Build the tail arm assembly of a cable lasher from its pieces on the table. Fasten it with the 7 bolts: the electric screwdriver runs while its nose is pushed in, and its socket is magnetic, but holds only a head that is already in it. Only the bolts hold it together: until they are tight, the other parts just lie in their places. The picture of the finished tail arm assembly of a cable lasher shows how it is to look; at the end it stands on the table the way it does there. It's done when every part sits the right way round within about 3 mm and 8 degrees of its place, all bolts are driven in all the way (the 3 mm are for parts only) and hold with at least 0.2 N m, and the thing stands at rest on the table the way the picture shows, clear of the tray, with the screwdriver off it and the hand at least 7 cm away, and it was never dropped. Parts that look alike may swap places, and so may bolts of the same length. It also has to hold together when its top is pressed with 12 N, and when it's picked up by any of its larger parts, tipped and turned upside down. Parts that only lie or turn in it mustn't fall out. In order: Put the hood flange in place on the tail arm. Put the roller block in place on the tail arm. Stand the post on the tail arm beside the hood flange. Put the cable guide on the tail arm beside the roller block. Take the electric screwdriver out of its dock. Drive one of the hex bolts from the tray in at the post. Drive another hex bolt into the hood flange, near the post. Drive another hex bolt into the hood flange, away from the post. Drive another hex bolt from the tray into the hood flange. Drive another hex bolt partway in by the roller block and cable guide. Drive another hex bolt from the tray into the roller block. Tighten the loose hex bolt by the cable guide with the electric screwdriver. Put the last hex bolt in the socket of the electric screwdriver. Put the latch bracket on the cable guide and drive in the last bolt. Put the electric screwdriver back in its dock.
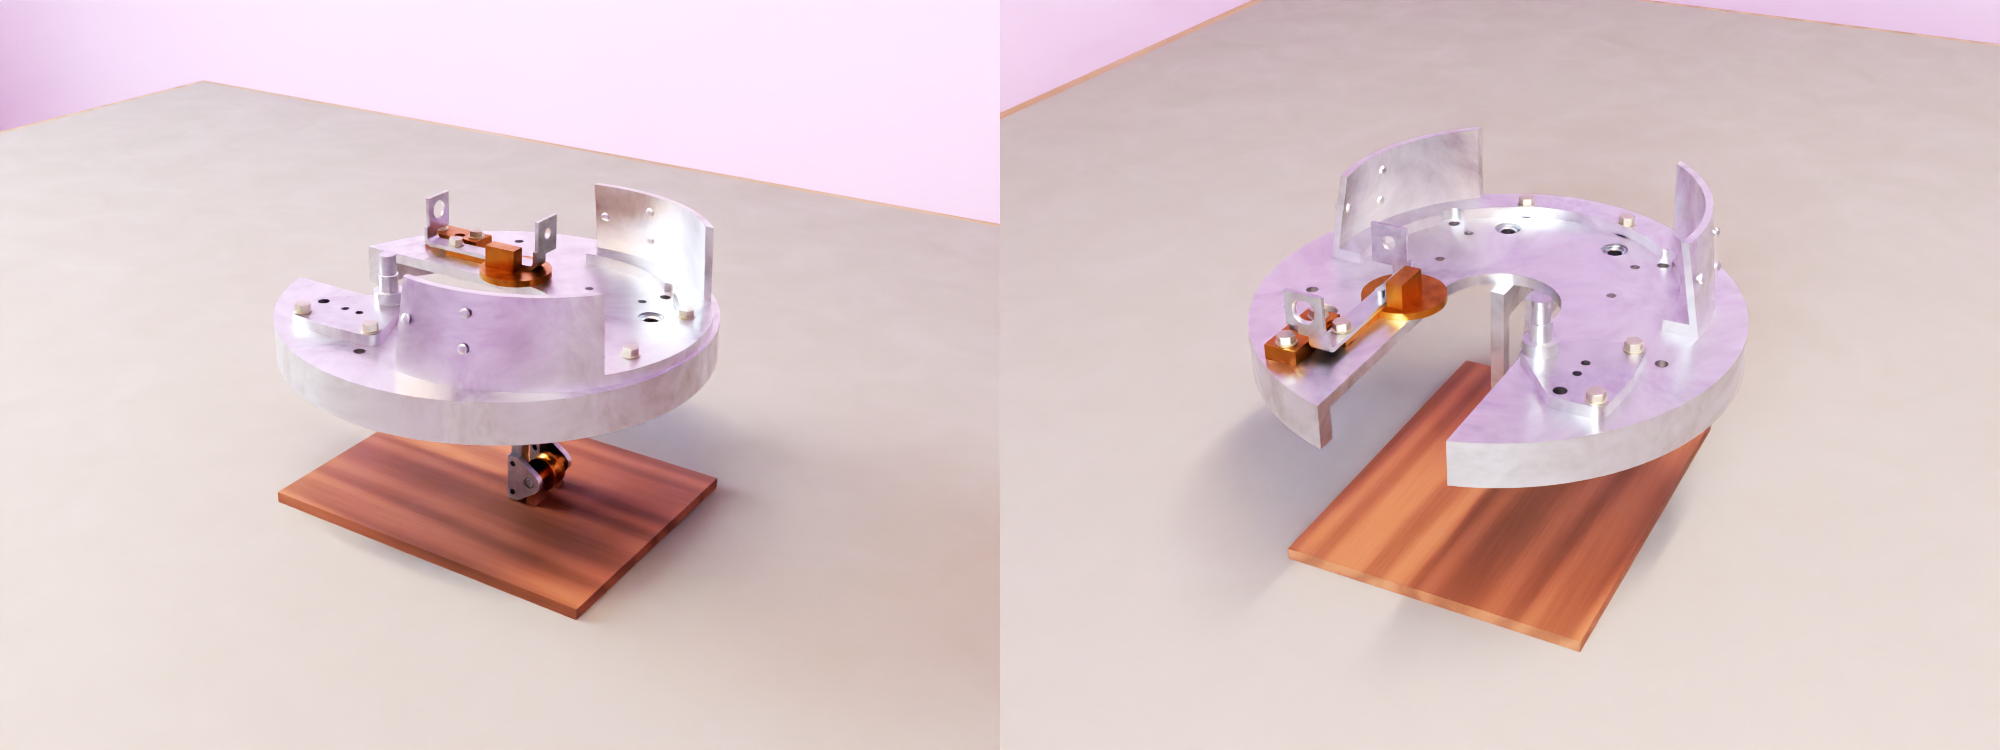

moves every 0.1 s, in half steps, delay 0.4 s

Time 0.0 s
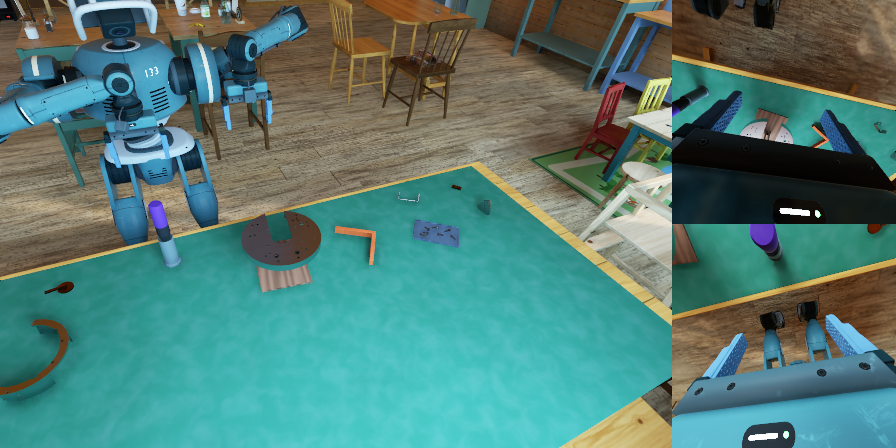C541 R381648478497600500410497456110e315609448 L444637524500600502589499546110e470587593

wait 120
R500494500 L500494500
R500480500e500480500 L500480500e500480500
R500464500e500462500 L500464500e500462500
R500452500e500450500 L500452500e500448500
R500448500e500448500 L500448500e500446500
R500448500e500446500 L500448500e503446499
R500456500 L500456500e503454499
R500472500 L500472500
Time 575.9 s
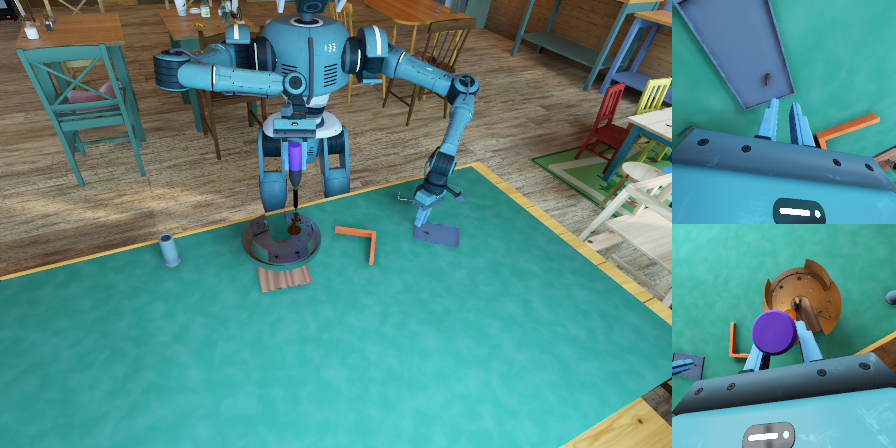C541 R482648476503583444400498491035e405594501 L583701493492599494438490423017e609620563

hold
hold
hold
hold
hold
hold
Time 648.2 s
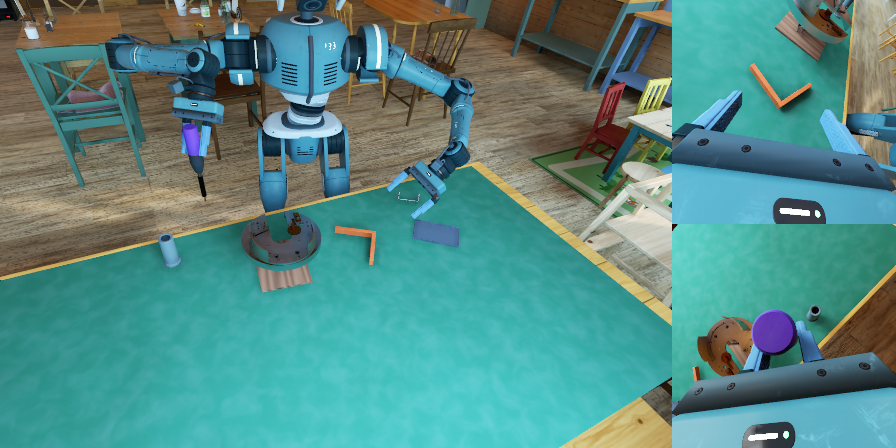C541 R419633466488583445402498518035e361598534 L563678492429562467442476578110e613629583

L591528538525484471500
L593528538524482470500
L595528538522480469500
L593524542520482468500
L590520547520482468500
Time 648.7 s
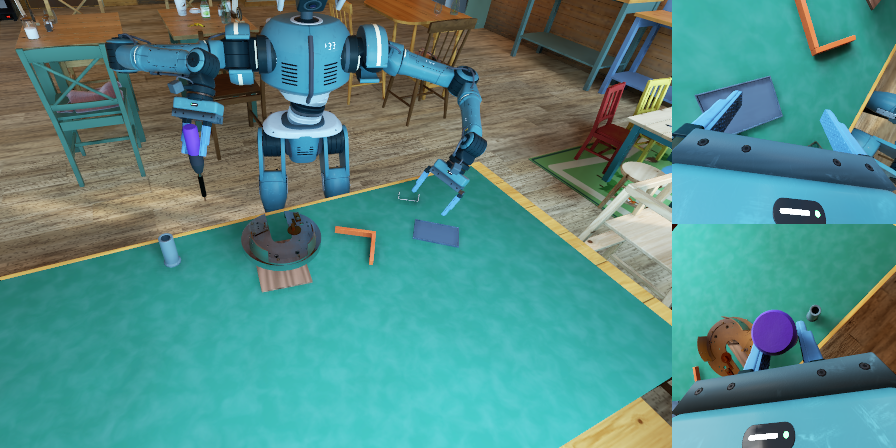C541 R419633466488583445402498518035e361598534 L587686503453585478426475562110e615622588

L584518546519482469500
L577514538515484472500
L556510526511488481500
L534506517507492488500
L516504509
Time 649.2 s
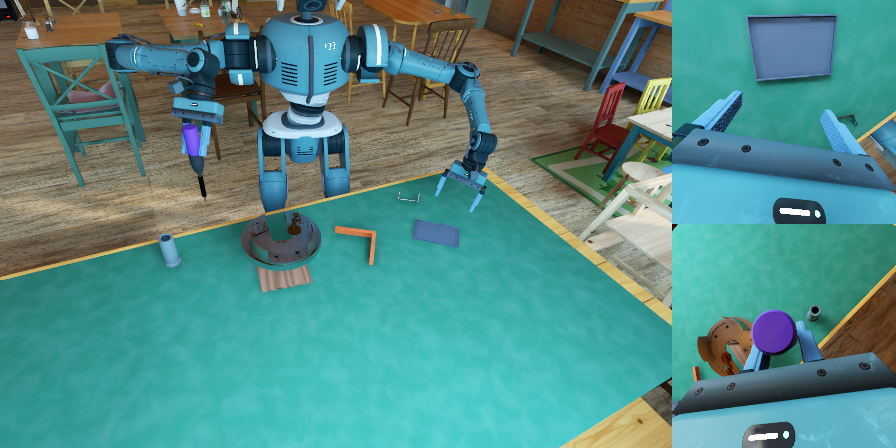C541 R419633466488583445402498518035e361598534 L611693513482598491411488545110e616619591

hold
hold
hold
hold
B500498501
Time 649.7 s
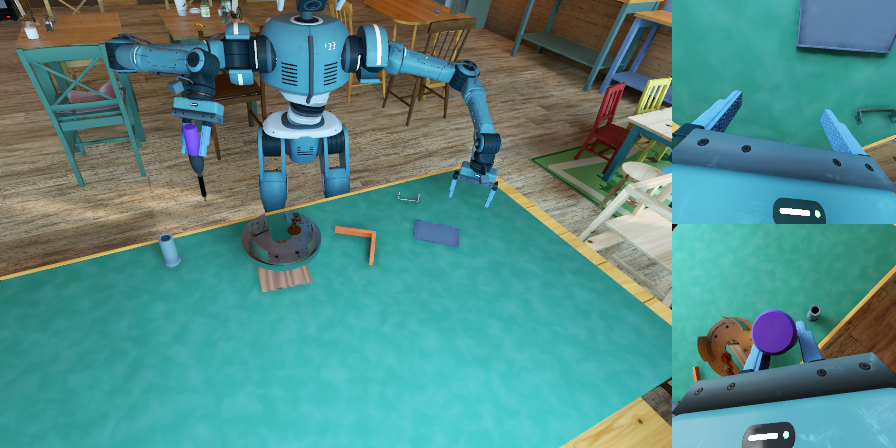C541 R419633466488583445402498518035e361598534 L624695519498600499406498535110e616619592

B500494503
B500490506
B500485509
B499480512
B499476514
B499473517
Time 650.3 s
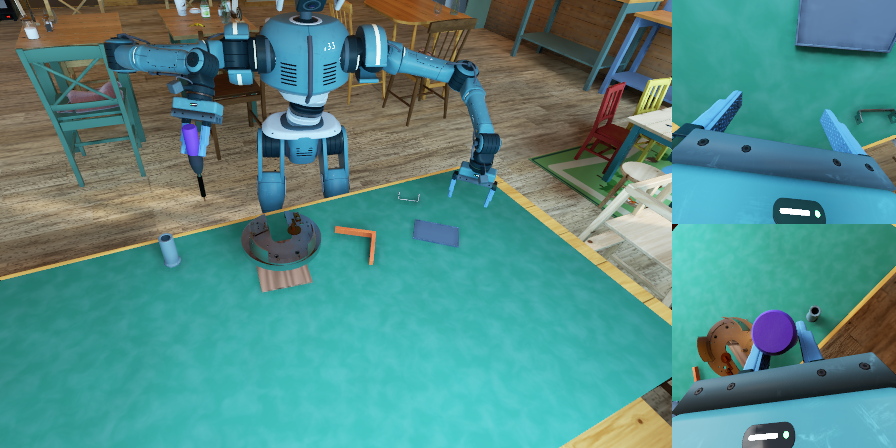C541 R419633465488583445402498517035e360598534 L623695520498600499406498534110e615619592

B500469518
B500466520
B500464521
B500463522
B500462523
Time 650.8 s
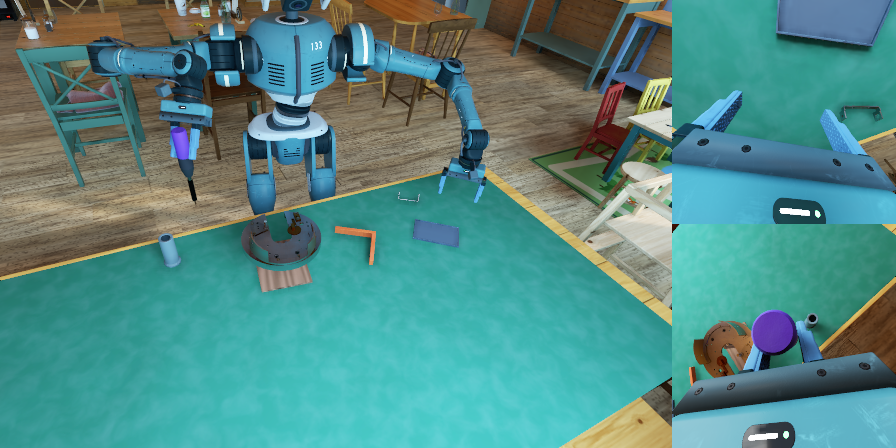C541 R414633460491583445401498512035e353598526 L615695525498600499405498530110e605619596

B499462523
B499462523
B499463522
B500464521
B500466520
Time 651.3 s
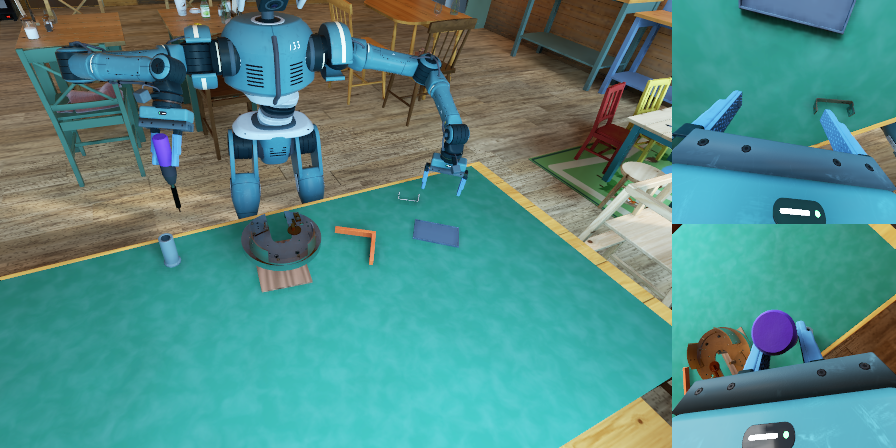C541 R406633451496583444400498504035e340598513 L601695532498600498402498522110e586619602

B500469519
B500473517
B500476514
B499480512
B499484510
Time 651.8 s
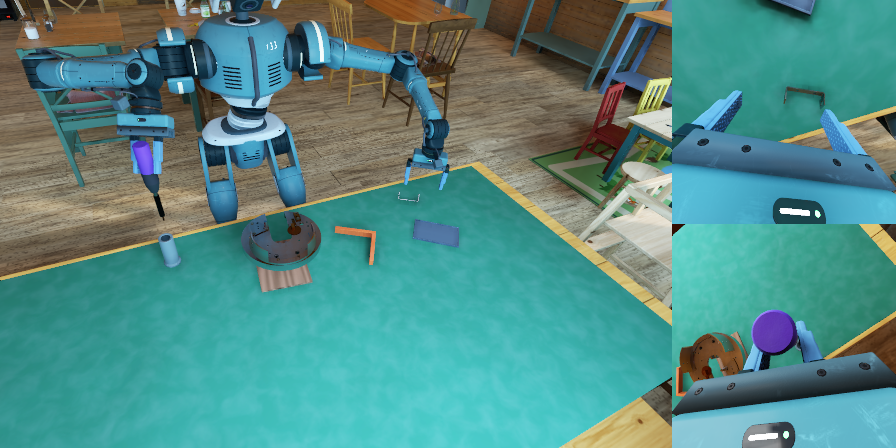C541 R399633442500583444400498496035e328598498 L587695538498600498401498514110e566619607

B500489507
B500493504
hold
hold
hold
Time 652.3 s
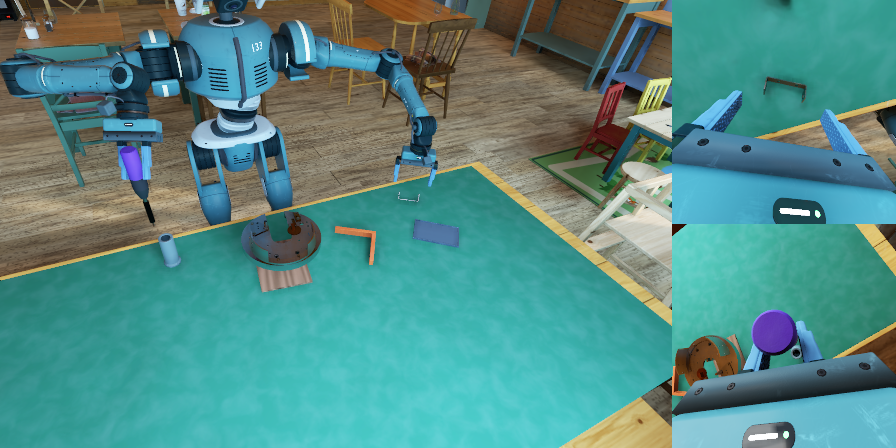C541 R395633437503583444400498492035e322598488 L579695541498600498400498509110e553619609

hold
hold
hold
hold
hold
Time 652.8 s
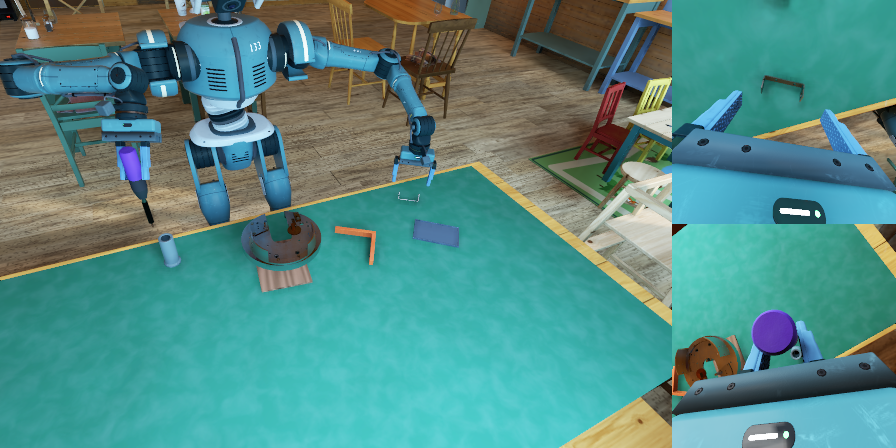C541 R395633436503583444400498491035e321598487 L578695542498600498400498509110e552619609

hold
hold
hold
hold
hold
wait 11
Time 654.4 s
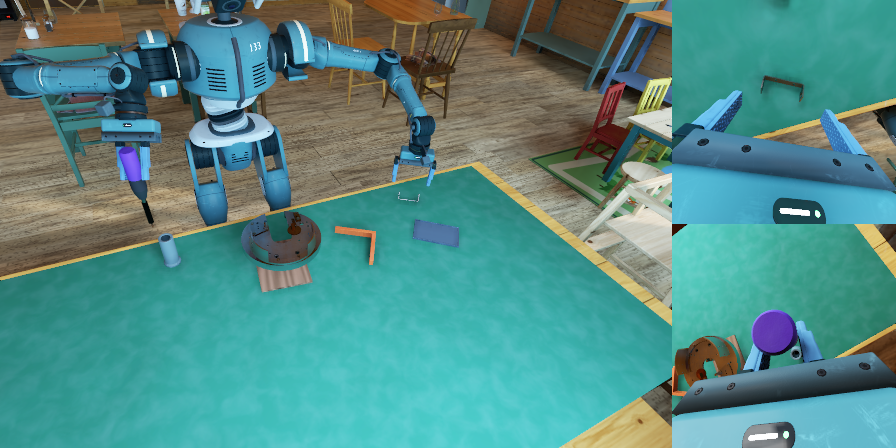C541 R395633436503583444400498491035e321598487 L578695542498600498400498509110e552619609

hold
hold
hold
hold
hold
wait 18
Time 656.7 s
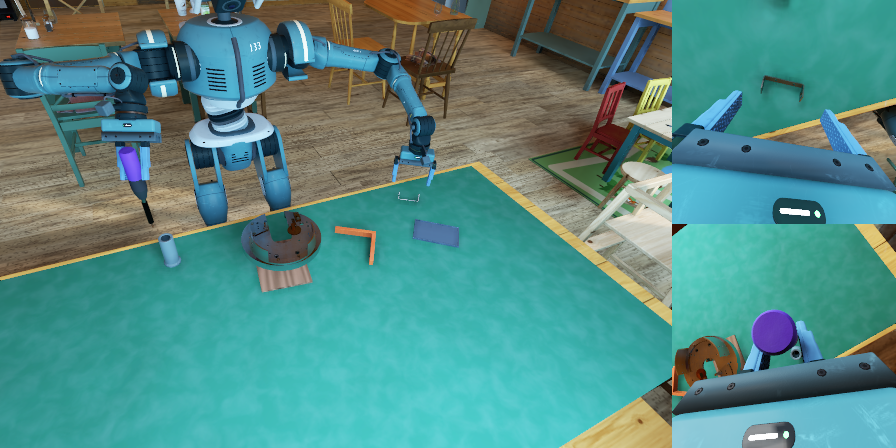C541 R395633436503583444400498491035e321598487 L578695542498600498400498509110e552619609

hold
hold
hold
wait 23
L500502500500500500474
L500510500498500499500
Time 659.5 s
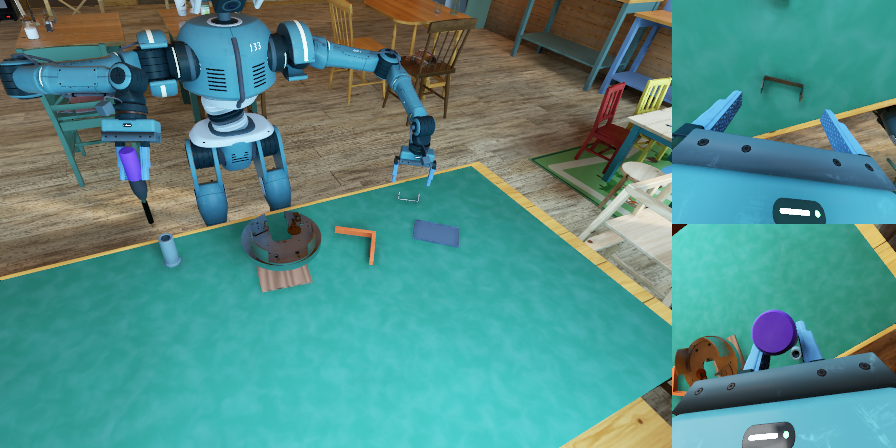C541 R395633436503583444400498491035e321598487 L578695542498600498400498509110e552619609

L502522501496500500500
L503536499495500502500
L504548497493500501500
L504550497493500501500
L501544498
L498534499
L500526500
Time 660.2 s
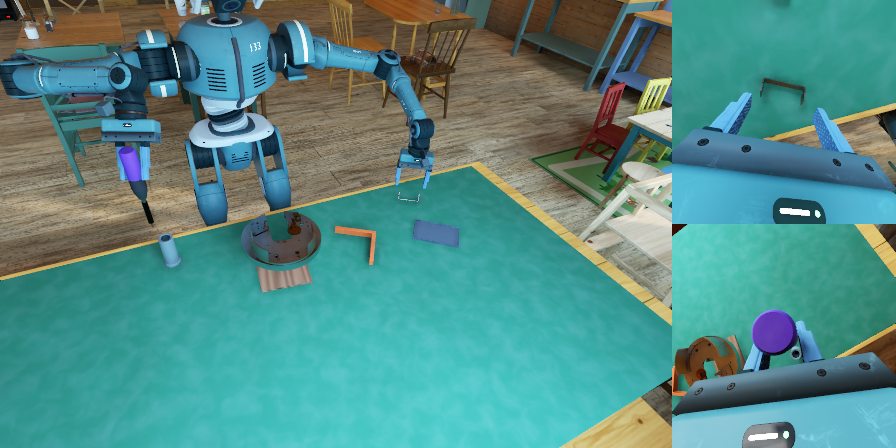C541 R395633436503583444400498491035e321598487 L578700542498600496400498509084e551620609

L502516501498500499500
L502510501
hold
hold
hold
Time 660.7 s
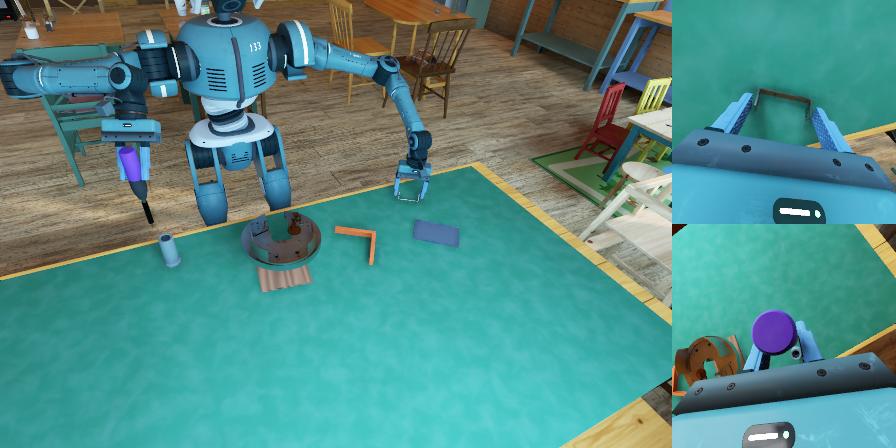C541 R395633436503583444400498491035e321598487 L579710541497600493400498509084e551624607

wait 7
L500500500500500500460
L500500500500500500460
L500500500500500500460
L500500500500500500460
L500500500500500500490
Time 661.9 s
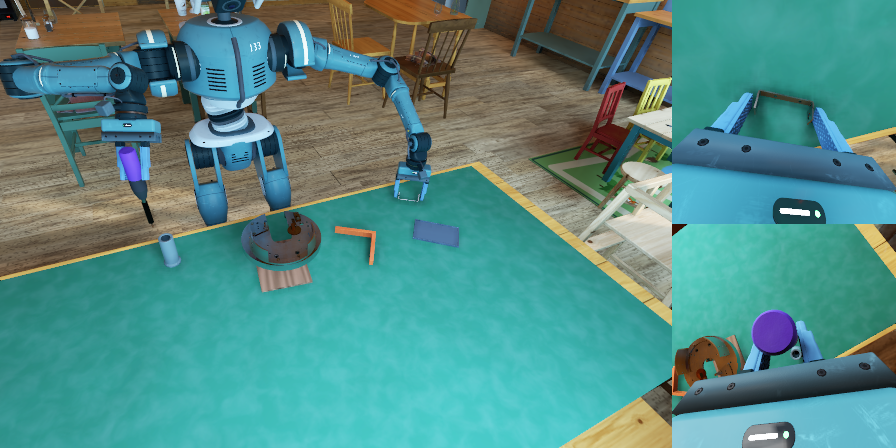C541 R395633436503583444400498491035e321598487 L579711541498600492400499509084e551624607

L500500500500500500490
L500500500500500500490
hold
hold
hold
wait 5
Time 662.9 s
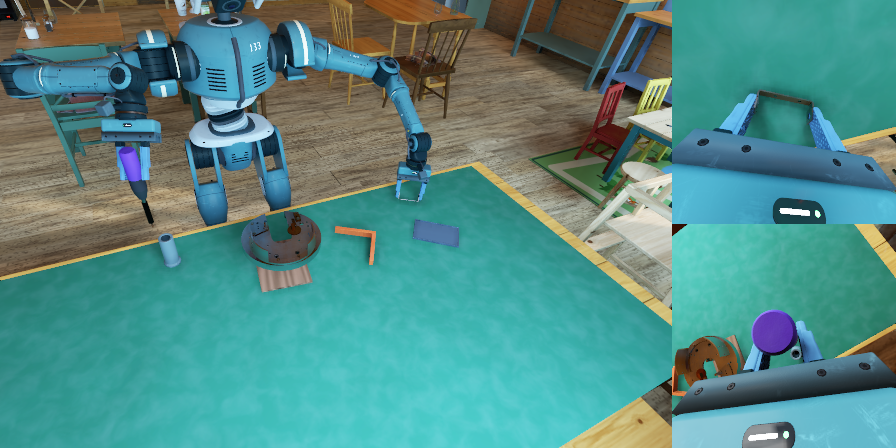C541 R395633436503583444400498491035e321598487 L579711541498600492400499509073e551624606

hold
hold
hold
hold
hold
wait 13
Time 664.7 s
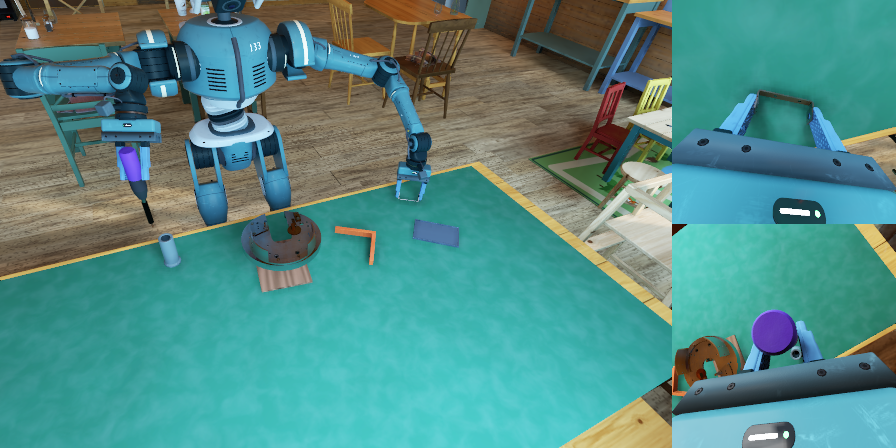C541 R395633436503583444400498491035e321598487 L579711541498600492400499509073e551624606

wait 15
L500496500
L500490500
L496478498
L491466495500502500500
L479460484502508496500
L465458472503512495500
L449460460505518491500
L438462450506522489500
L430464445506524489500
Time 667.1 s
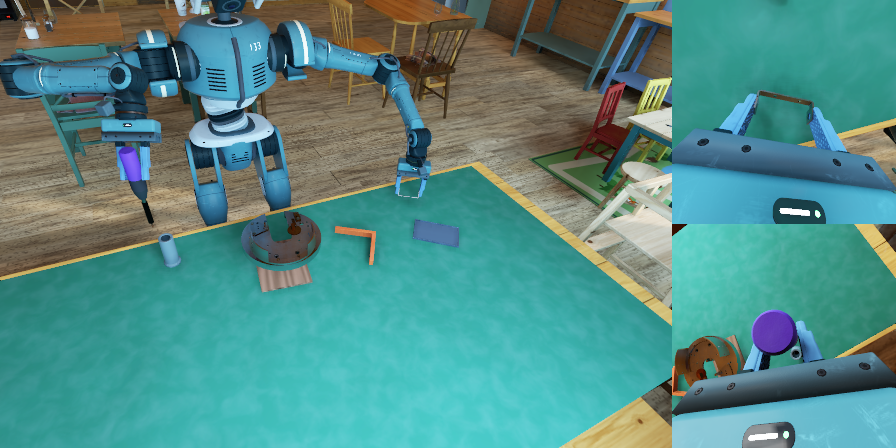C541 R395633436503583444400498491035e321598487 L577706540498600492401499510073e551623608

L422462443506524489500
L422462443507524488500
L423466444508526489500
L426468444508526489500
L427468442508526489500e494512424
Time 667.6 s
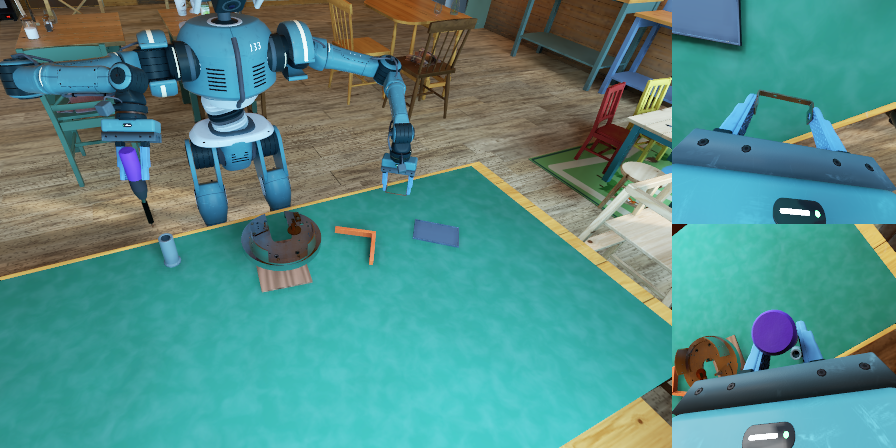C541 R395633436503583444400498491035e321598487 L562696528506600497404507528073e552623604

L425466441510526490500
L424466440510526490500
L423466442510524490500
L424464443512524491500
L423464444512524491500e465492401
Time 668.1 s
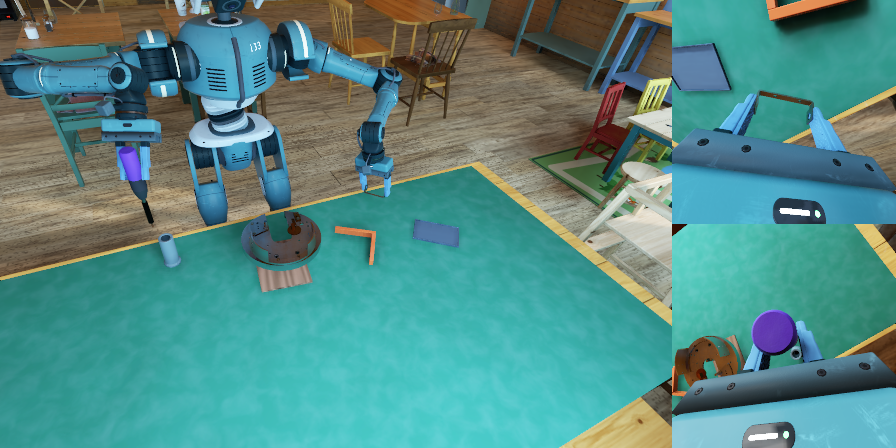C541 R395633436503583444400498491035e321598487 L541687513517599501415514551073e551627588

L421466445512526491500e462468399
L423466444512526491500e457446399
L426464444514524492500e449432401
L427470442514524492500e438430405
L426474439514524492500e425434409
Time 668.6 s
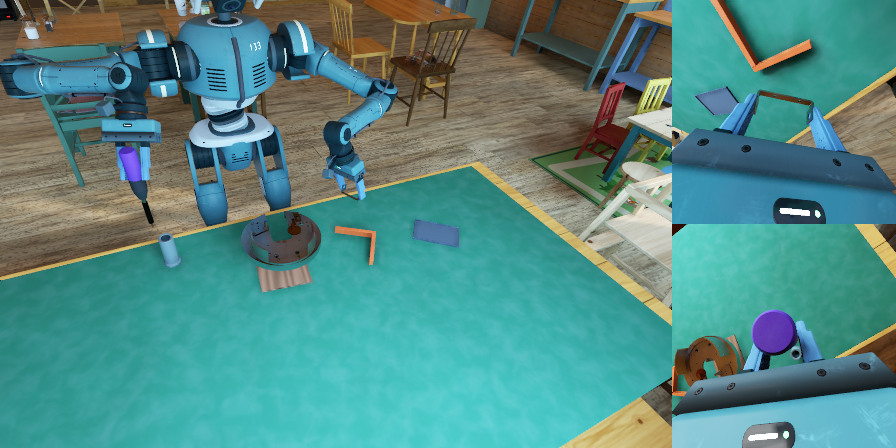C541 R395633436503583444400498491035e321598487 L521678498526596507430514570073e545628563

L423482442514524492500e414446416
L419484444514524492500e404462425
Re500504500 L421494448514522492500
L430502453513520493500e407502449
Re500508500 L449506465512516495500
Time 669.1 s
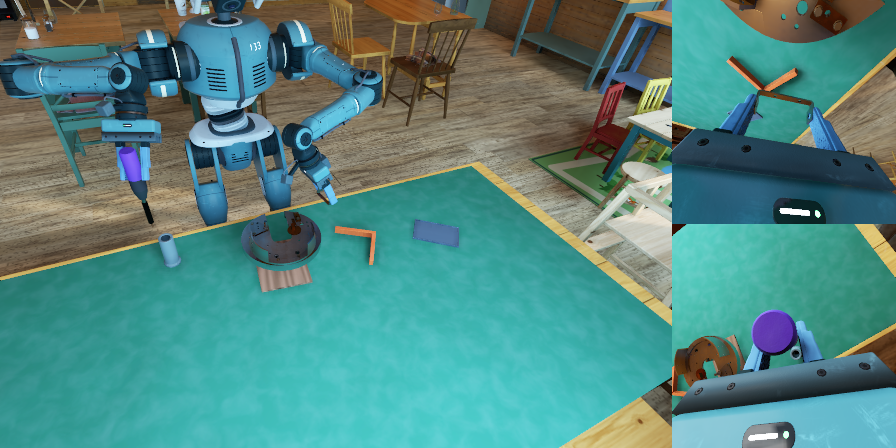C541 R395633436503583444400498491035e321598487 L501670482537592512449509585073e530612537

L465504476506510497500
L482508490503506499500
L494500494
hold
hold
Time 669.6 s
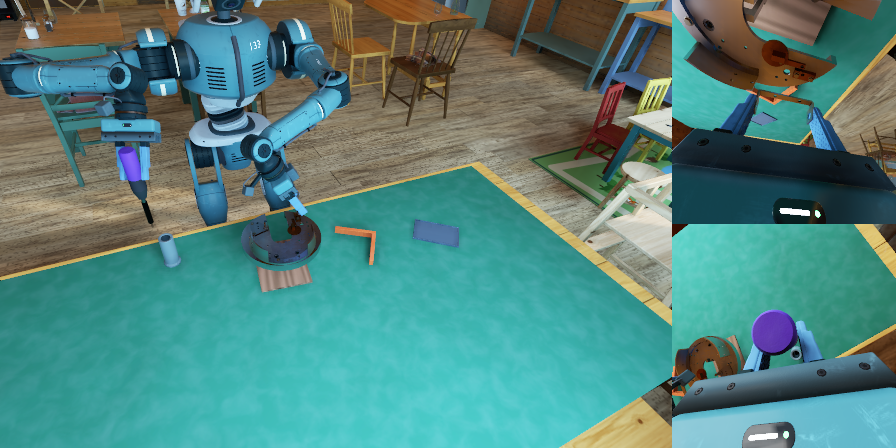C541 R395633436503583444400498491035e321597487 L483670471545588517465500594073e506608521

hold
hold
hold
hold
hold
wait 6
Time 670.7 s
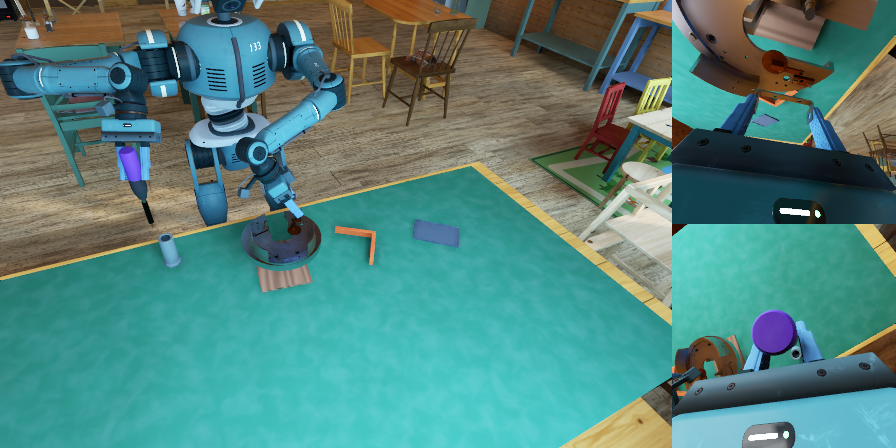C541 R395633436503583444400498491035e321598487 L482671470545588516466500594073e503609520

hold
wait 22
L502506501
L503514504
L504526505
L504536505500502500500
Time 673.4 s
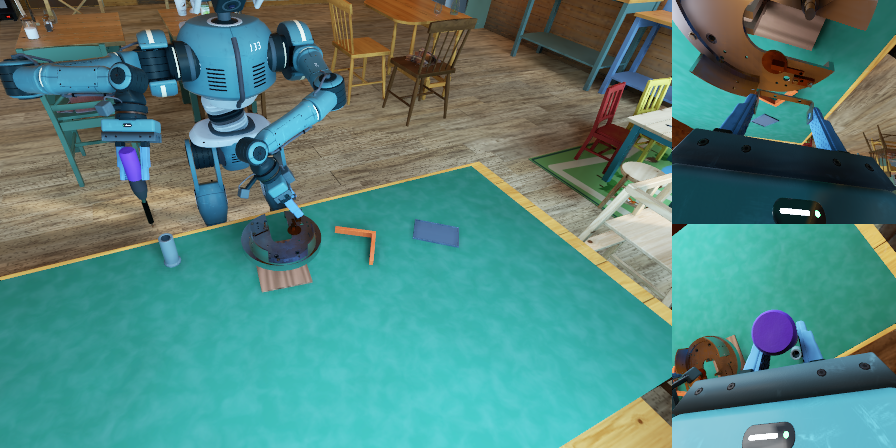C541 R395633436503583444400498491035e321598487 L482671470545588516466500594073e503609520

L505538503
L504534502
L503526499
L501516498
L500508500
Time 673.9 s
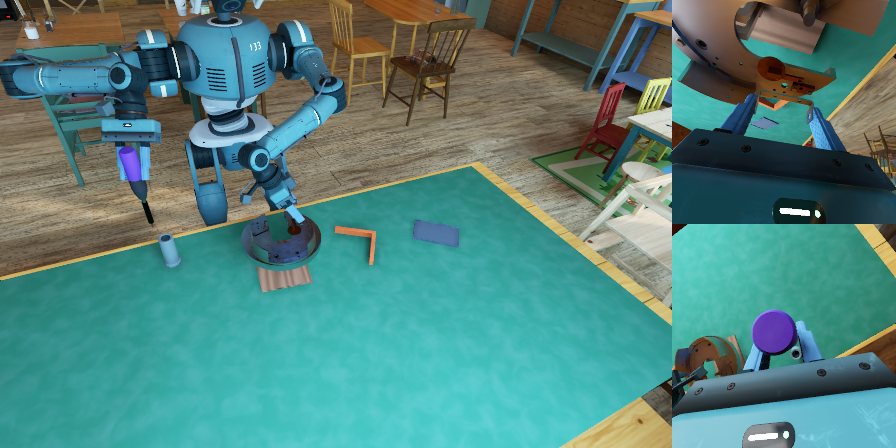C541 R395633436503583444400498491035e321598487 L482677471545588516467500594073e504612520

hold
hold
hold
hold
hold
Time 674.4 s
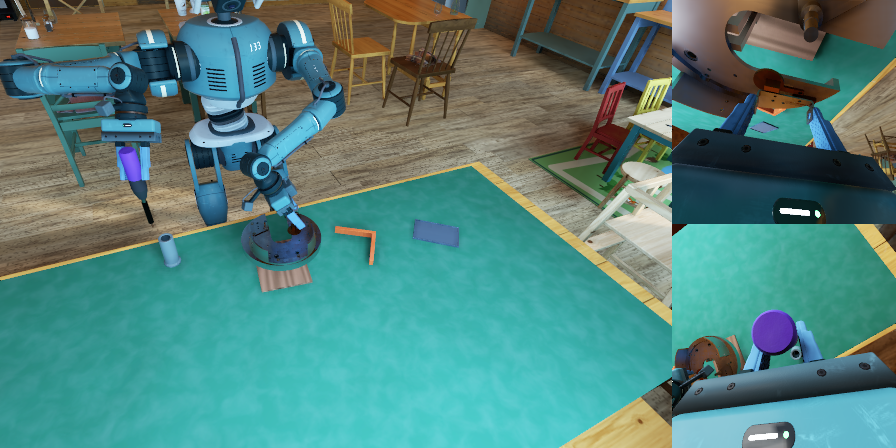C541 R395633436503583444400498491035e321598487 L483682471545588516467500594073e503615520

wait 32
L498500499
L496502498
L496506500
L497508501
L498508499
hold
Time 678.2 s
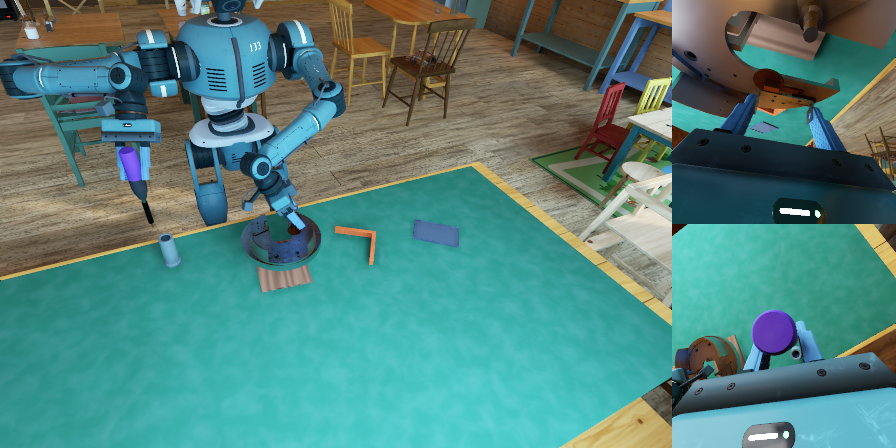C541 R395633436503583444400498491035e321598487 L483682470545588516467500594073e503615520

L500508500
L500506500
hold
hold
hold
